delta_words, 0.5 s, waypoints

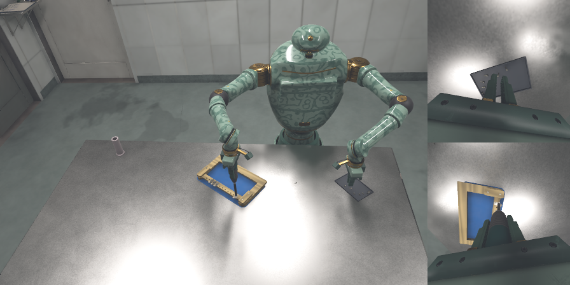R -30 1089 1017, 1 100 -1, -33 -1 -94, 35. L 494 1230 1035, 1 100 0, 5 0 100, 11. Base. Camera 1282, -7 66 74, 99 11 0

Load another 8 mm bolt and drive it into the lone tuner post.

R up 1 close 10 L left 33 up 28 away 9 ccw 2 close 2 B500500500
